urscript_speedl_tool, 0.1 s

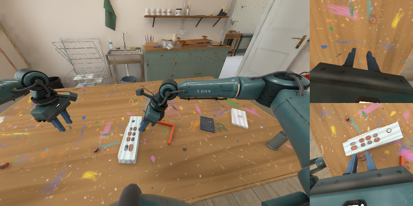R -55 368 324, -50 87 -3, 12 10 99, 25. L -383 353 317, 0 100 -1, -2 -1 -100, 33. Base. Camera 1262, 0 60 80, 100 0 0

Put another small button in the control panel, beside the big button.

speedl(in_tool([0.098, 0.011, 0.132, -0.05, 0.30, -0.33]), a=5) # right
rq_move(254) # right
speedl(in_tool([0.000, 0.000, 0.000, 0.00, 0.00, 0.00]), a=5) # left
rq_move(179) # left
set_base([0.000, 0.000, 0.00])
